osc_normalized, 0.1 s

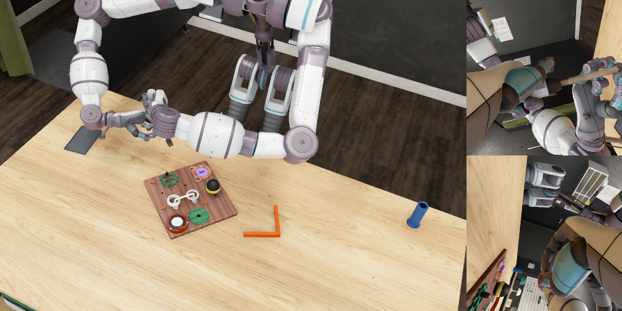R 479 -213 891, 17 96 -22, -97 20 12, 0, tips 24 49 133, 28 66 135, 9 54 85. L 482 -283 1031, -3 -94 -35, 99 1 -11, 0, tips 84 -118 98, 31 -42 82, 7 -44 70. Base. Camera 1550 543 2149, -64 -26 -72, -43 90 5

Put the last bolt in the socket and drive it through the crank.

[0.000, 0.000, 0.000, 0.000, 0.000, 0.000, 1.00, 0.000, 0.000, 0.000, 0.000, 0.000, 0.000, 0.000, 0.000, 0.000, 0.000, 0.000, -0.004, 0.000, 0.000, 0.000, 1.00, 0.000, 0.000, 0.000, 0.000, 0.000, 0.000, 0.000, 0.000, 0.000, 0.000, 0.000, 0.000]
